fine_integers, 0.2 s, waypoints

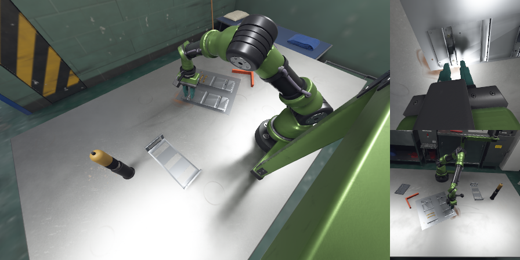R 442 131 43, 0 -1 -100, -89 -46 0, 26. Camera 31 455 531, 39 -35 -85, -66 -75 0
44234,13095,4339,26795,-16220,163,2555

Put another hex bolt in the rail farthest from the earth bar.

43381,10824,5077,27659,-15052,-553,2555
